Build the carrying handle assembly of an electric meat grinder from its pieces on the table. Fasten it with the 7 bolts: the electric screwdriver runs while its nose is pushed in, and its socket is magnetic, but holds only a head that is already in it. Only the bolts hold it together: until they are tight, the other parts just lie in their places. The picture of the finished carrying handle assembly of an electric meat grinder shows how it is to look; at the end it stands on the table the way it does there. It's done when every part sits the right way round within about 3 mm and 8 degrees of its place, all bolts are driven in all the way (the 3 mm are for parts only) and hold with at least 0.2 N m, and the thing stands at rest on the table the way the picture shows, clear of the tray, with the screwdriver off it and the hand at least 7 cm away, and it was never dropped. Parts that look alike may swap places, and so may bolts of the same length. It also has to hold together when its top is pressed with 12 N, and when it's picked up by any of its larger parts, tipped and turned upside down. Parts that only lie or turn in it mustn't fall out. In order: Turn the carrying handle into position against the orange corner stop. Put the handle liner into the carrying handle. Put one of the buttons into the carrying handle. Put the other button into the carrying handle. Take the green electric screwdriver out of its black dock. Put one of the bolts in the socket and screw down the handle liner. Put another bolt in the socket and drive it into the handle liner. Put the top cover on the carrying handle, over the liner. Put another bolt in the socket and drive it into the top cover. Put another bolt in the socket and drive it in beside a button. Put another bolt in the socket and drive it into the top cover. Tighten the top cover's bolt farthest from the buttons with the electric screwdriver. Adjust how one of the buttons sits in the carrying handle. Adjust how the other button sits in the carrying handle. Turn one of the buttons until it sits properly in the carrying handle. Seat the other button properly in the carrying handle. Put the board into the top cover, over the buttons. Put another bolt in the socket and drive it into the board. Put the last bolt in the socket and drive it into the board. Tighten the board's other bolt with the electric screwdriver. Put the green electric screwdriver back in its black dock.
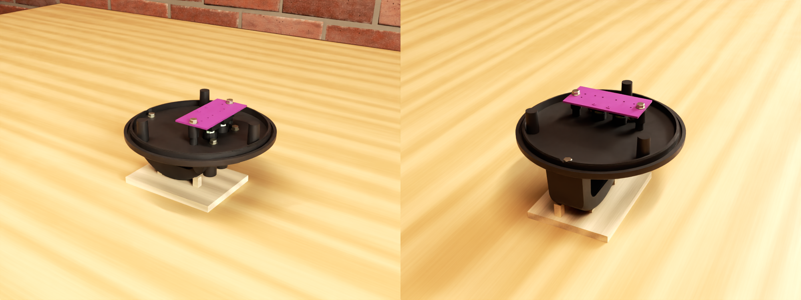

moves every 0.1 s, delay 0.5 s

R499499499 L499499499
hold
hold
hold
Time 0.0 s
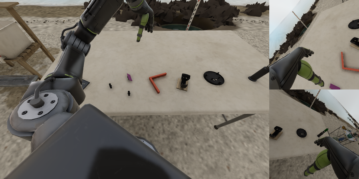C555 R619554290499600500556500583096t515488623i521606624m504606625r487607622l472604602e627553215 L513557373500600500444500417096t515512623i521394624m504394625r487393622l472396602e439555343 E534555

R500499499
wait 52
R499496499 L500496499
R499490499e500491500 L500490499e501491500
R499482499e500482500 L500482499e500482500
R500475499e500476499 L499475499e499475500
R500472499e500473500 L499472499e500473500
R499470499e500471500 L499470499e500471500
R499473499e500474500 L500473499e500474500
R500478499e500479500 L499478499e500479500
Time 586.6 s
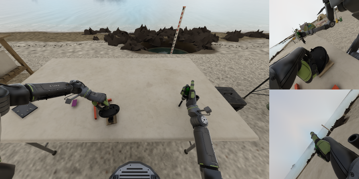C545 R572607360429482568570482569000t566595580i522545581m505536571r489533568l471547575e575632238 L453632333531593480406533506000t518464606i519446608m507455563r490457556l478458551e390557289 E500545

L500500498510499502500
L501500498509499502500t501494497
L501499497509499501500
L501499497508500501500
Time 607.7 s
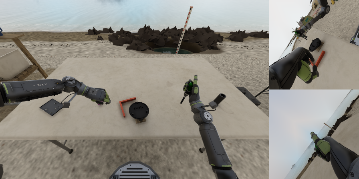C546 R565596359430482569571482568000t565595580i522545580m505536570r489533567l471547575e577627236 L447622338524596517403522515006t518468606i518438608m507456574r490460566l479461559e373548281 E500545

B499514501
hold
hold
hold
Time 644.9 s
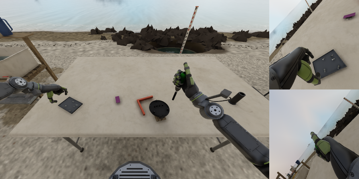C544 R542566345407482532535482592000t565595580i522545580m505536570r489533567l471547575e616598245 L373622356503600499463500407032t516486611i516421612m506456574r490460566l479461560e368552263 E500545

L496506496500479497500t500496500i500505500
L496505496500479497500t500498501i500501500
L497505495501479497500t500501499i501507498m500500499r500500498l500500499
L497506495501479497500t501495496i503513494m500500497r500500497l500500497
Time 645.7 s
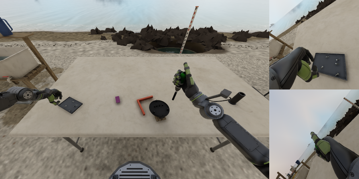C544 R542566345407482532535482592000t565595580i522545580m505536570r489533567l471547575e616598245 L370628353512599503523500403005t517468607i518438608m506457574r490460566l479461560e366552257 E500545

L500504499501496499500m500500502
L500501499500498500500m500500501r500500501l500500501
L500500499r500500501
hold
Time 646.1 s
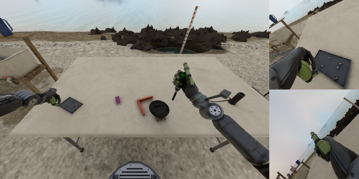C544 R542567345407482532535482592000t565595580i522545580m505536570r489533567l471547575e615599245 L368632352515599508549500413000t518462603i520449603m506457571r490460563l479461557e366553258 E500545

hold
hold
hold
hold
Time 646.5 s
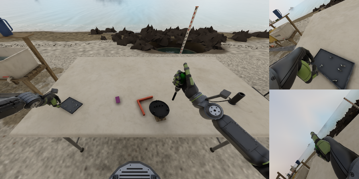C544 R542567345407482532535482592000t565595580i522545580m505536570r489533567l471547575e615599245 L368634352515598509554500416001t517465606i519441608m506457574r490460565l479461559e367553258 E500545

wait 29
L501499499
L505504500
L509510501
L509514501
L507516501
L504514500
L502509499
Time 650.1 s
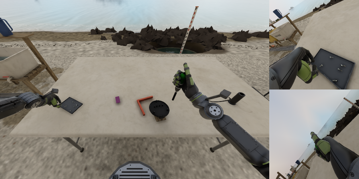C544 R542567345407482532535482592000t565595580i522545580m505536570r489533567l471547575e615599245 L369635352515598509554500416002t517466606i519441608m506457574r490460566l479461559e367553259 E500545

L500505499
L501503499
hold
hold
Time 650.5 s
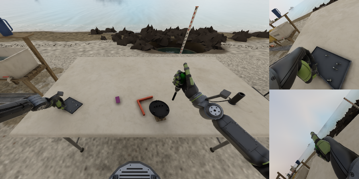C544 R542567345407482532535482592000t565595580i522545580m505536570r489533567l471547575e615599245 L372642353515598509554500416002t517466606i519441608m506457574r490460566l479461559e368556262 E500545

L500501499
Lt500501501i499499501
hold
Lt501500500i499500500
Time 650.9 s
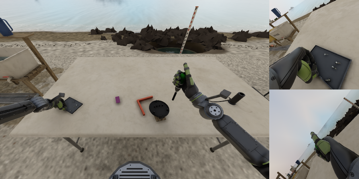C544 R542567345407482532535482592000t565595580i522545580m505536570r489533567l471547575e615599245 L372644353515598509554500416001t517465606i518441607m506457574r490460566l479461559e368556263 E500545

Lt501497499i501503499m500500499r500500499l500500499
Lt501495498i501505498m500500497r500500497l500500497
Lt500494498i501505498l501500497
Lm500500497r500500497
Lt500496499i500502499m500500497r500500497l501499497
Li500502499m500500497
Lt500497499i500503499m500500497r500500497l500500498
Lt500497499m500500497r500499497l500500498
Lt500496499m500500497l500500498
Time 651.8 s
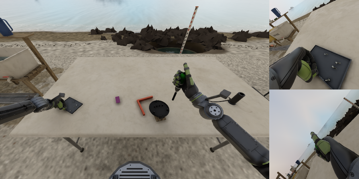C544 R542567345407482532535482592000t565595580i522545580m505536570r489533567l471547575e615599245 L372644353515598509554500416000t518461604i519446606m506457571r490460563l479461557e368556263 E500545

Li500503499m500500497r500499498
Lr500499498l500499499
Li501504499m500499498
Lt500496498l500499499
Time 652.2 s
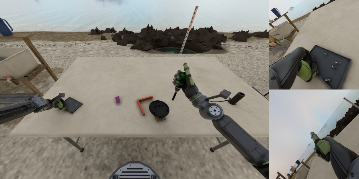C544 R542567345407482532535482592000t565595580i522545580m505536570r489533567l471547575e615599245 L372644353515598509554500416000t518460604i519446606m506457567r490460559l479460554e368556263 E500545

L500499499t500497499m500499499r499499499l500499499
L500498499t500498499i500502499m500500501r499499500l500499500
L500496498t500497499m500500502r500500501l500500501
L501493498t500496498i500503498
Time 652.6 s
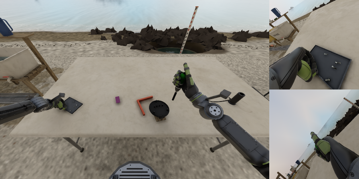C544 R542567345407482532535482592000t565595580i522545580m505536570r489533567l471547575e615599245 L372644353515598509554500416000t518460605i519446606m506456564r490458557l479459552e368556263 E500545

L501491499i500504498
L501490499t500495498i501505498m500499499r500499499
L501491499l500499499
hold
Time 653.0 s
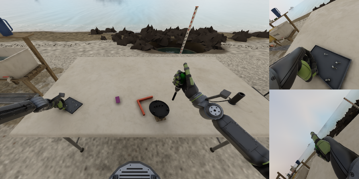C544 R542567345407482532535482592000t565595580i522545580m505536570r489533567l471547575e615599245 L372643352515598509554500416000t518460605i519446607m506456564r490458557l478458552e368556262 E500545

Li501505497m500500499
hold
Lr499500499
hold
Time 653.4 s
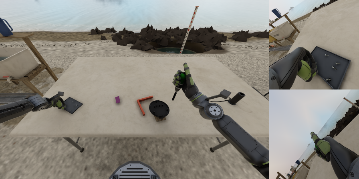C544 R542567345407482532535482592000t565595580i522545580m505536570r489533567l471547575e615599245 L372640352515598509554500416000t518459606i519446607m506455564r490457557l478459552e368555261 E500545

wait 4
Re503499501
Re504497501 Lt501495497e500497502
Re506493502
Re507490502
Re509486503
